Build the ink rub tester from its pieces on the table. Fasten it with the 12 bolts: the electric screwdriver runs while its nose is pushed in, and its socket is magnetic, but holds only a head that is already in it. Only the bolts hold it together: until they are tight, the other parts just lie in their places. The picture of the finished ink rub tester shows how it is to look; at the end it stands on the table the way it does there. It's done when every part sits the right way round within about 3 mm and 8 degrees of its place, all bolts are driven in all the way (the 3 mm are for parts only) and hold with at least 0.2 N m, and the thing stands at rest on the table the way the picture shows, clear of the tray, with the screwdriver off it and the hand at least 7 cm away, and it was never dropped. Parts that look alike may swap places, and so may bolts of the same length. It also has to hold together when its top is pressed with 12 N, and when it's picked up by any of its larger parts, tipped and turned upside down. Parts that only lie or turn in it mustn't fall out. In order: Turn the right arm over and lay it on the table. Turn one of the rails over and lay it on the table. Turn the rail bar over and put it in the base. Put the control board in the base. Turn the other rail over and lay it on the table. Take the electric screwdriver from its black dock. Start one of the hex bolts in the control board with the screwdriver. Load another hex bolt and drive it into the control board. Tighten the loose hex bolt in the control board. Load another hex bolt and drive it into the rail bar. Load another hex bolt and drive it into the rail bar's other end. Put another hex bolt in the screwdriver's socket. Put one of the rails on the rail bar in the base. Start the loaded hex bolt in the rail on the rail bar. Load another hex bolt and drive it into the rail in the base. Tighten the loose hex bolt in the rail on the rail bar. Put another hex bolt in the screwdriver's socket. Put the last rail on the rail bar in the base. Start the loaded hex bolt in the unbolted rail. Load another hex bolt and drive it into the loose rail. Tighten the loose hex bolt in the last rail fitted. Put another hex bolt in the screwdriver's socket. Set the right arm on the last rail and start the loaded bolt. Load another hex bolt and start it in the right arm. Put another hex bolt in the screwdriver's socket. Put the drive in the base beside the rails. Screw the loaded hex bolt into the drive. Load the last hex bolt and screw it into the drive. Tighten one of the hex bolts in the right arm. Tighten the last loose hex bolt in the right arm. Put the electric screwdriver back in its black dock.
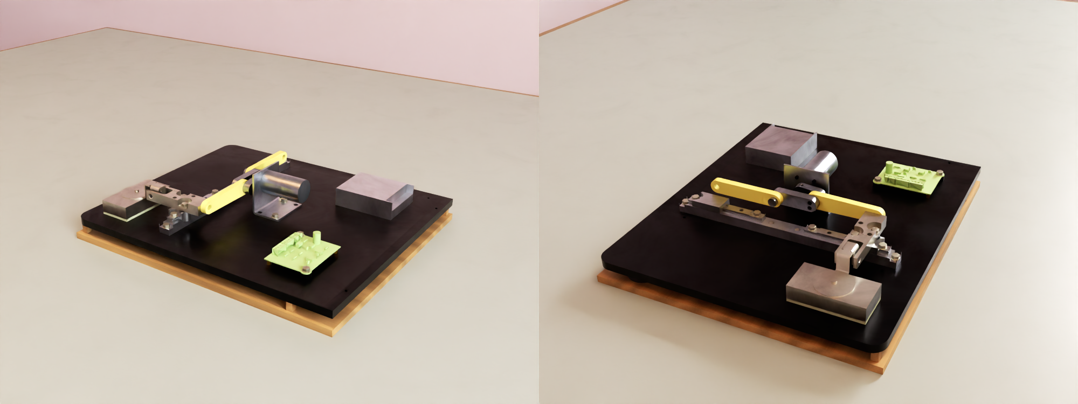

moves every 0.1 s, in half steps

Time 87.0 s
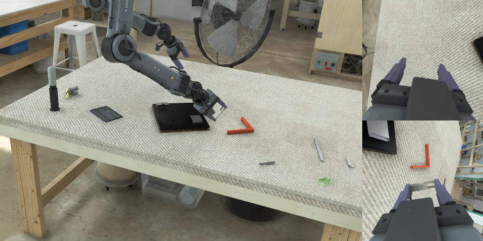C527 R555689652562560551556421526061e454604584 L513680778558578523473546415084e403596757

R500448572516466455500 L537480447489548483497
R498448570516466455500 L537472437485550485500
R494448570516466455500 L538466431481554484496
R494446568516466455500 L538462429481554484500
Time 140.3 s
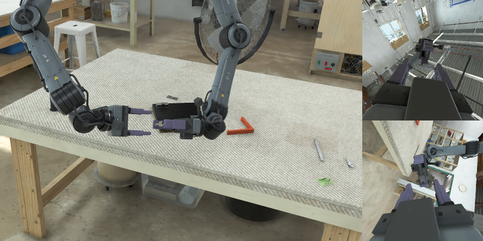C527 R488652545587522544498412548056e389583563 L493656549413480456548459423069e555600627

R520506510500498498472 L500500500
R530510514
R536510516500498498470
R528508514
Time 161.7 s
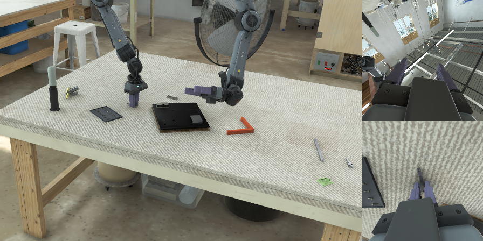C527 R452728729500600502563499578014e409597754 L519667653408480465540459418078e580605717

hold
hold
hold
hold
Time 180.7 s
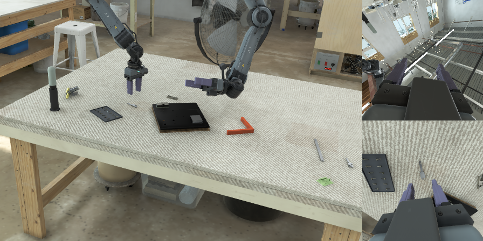C527 R452706729500600502563499577047e394589756 L519655653408480465540459418078e595598715

R502402504 L502408499
R503398501 L502414499
R500402500 L502428499
R497412499 L500452500
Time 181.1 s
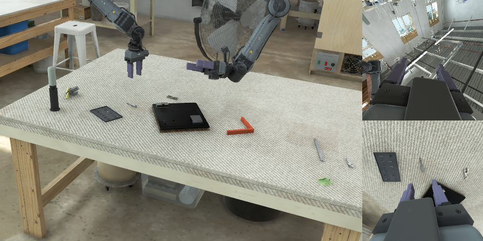C527 R452684730500600501563499578047e387583757 L520637652408481465540459418078e611585709

R497428499 L498472501
R497454499
R500474500
hold
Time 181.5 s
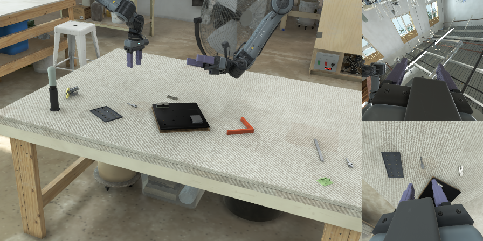C527 R452673730500600502563499578047e385579755 L519633653408480465540459418078e613582708

L500500500
hold
R500500500
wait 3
R500504500 L500504500
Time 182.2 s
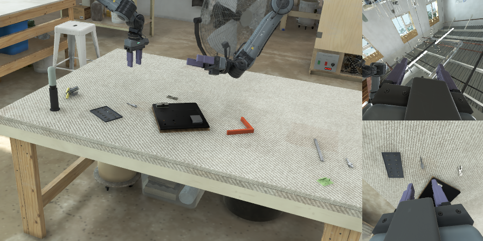C527 R452673730500600502563499578047e385579755 L519633653408480465540459418078e613583709

R500514500e500514500 L500514500e501514502
R500526500e500528500 L500526500e501526502
R500536500e500538500 L500536500e503536501
R500544500e500546500 L500544500e502544499
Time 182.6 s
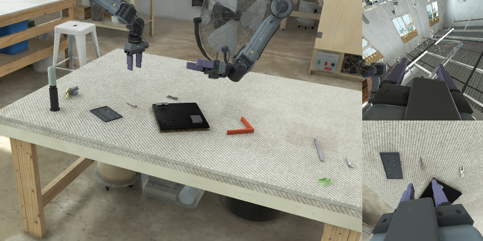C527 R452678729500600502563499578047e385585755 L520639653408480465540459418078e613588709

R500554500e500556500 L500552500e502554499
R500560500e499562498 L500558500e502560499
R500566500e498570496 L500566500e505568498
R498568501e495576493 L500570500e509574496
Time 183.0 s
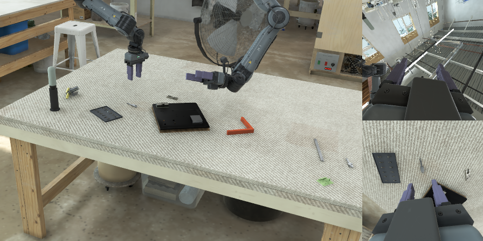C527 R452692729499600502563499578047e386596756 L520652653408480465540459418078e611600710

R498570501e492584491 L500570500e515580495
R500568500e488590488 L498568501e523582492
R500564500e486594484 L500568500e529582487
R498560501e483594481 L500564500e535582485
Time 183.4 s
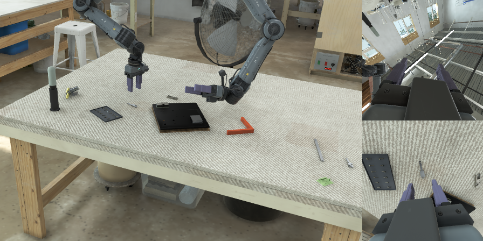C527 R452707729499600503563499578047e388609757 L520667653408481465540459418078e608614711

R498554501e480592478 L499556498e540578482
R500546500e479588477 L500548500e546572480
R500536500e478580475 L500538500e548564479
R498524501e478568475 L499526498e546554480
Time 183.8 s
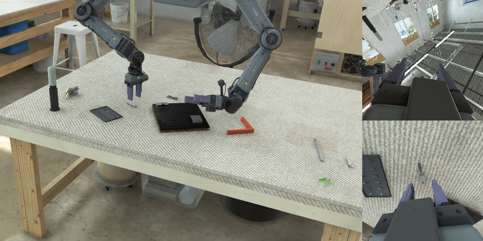C527 R452717729499600502563499578047e388619758 L520677653408481465540459418078e607624711

R498514501e479554477 L499516498e542540481
Re482538479 Le537526484
Re488526483 Le527516488
hold
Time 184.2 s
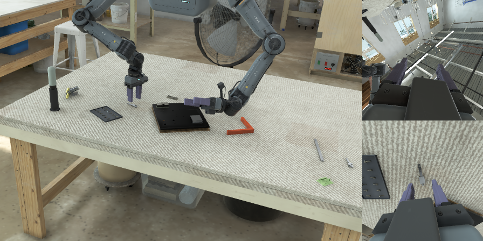C527 R452719730500600502563499578047e385625755 L520679653408480465540459418078e612629709

hold
hold
hold
hold
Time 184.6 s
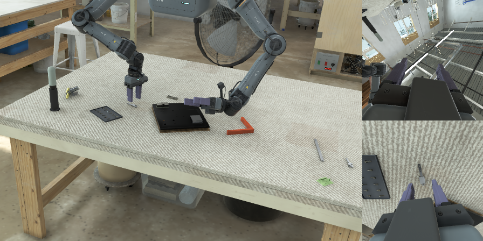C527 R452719730500600502563499578047e385626755 L520679653408480465540459418078e613629709

hold
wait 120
R494498496 L506502499502498499500
R487494490496500502500 L516504497505496498503
R474486481493500503500 L538510496511492495500
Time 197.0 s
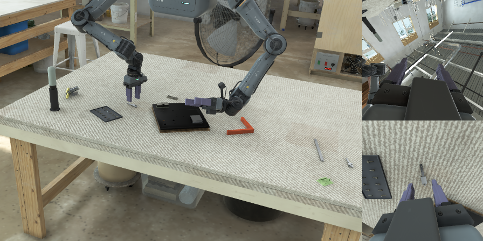C527 R451719728499600501563500578047e384625755 L521680652409481463541460418078e613628709

R459476468489500505500 L561514495518486492497
R446470456484500507500 L578518494526482491500
R435466452480500509500 L593524492528480490492
R432464449480500509500 L602526492530478489500
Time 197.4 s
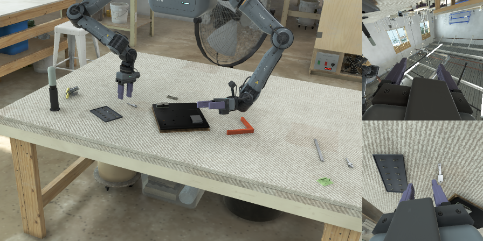C527 R439712719494599489563512577047e378618759 L538684651413496450549472417077e622620713

R431462447480500509500 L606528497532478488494
R431460443478500510500 L608526496532478488500
R427458443478500510500 L606524493530476489500
R425458444478500510500 L604526489529476487500
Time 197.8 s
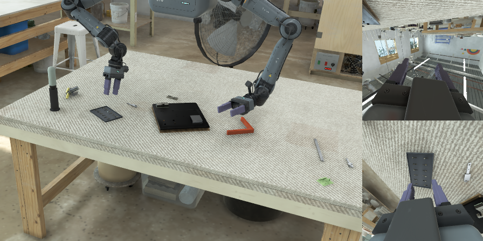C527 R423703707487596474561529574047e370610765 L562690650424517438561487422071e629608714

R426458445478500510500 L603530490531478486497
R427458445478500510500 L604530493532478488500
R430456446478500510500 L606528497530478489500
R437458451480500509500 L605526500529478487500
